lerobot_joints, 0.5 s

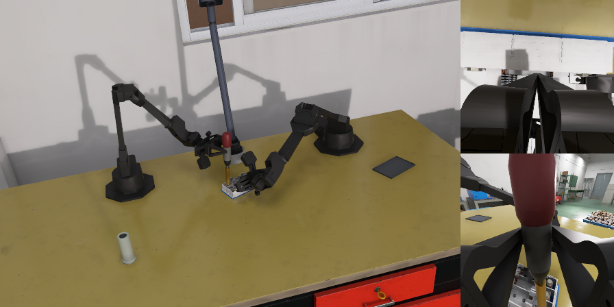R joints 87 5 137 53 -63 146, 227 -67 176, 75 66 -4, 66 -75 9, 31. L joints 50 57 54 58 95 -118, 252 -29 40, -83 -33 -45, 37 -93 0, 0. Camera 1875 -343 1095, -86 15 -49, 23 97 -10
{"right_j1.pos": 87.0, "right_j2.pos": 5.1, "right_j3.pos": 137.4, "right_j4.pos": 53.2, "right_j5.pos": -63.0, "right_j6.pos": 145.7, "right_grip.pos": 47, "left_j1.pos": 50.1, "left_j2.pos": 57.0, "left_j3.pos": 54.4, "left_j4.pos": 58.2, "left_j5.pos": 95.4, "left_j6.pos": -117.7, "left_grip.pos": 0}

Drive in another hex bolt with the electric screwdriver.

{"right_j1.pos": 86.2, "right_j2.pos": 4.6, "right_j3.pos": 139.7, "right_j4.pos": 51.1, "right_j5.pos": -65.3, "right_j6.pos": 151.6, "right_grip.pos": 32, "left_j1.pos": 50.1, "left_j2.pos": 57.0, "left_j3.pos": 54.4, "left_j4.pos": 58.2, "left_j5.pos": 95.4, "left_j6.pos": -117.7, "left_grip.pos": 0}
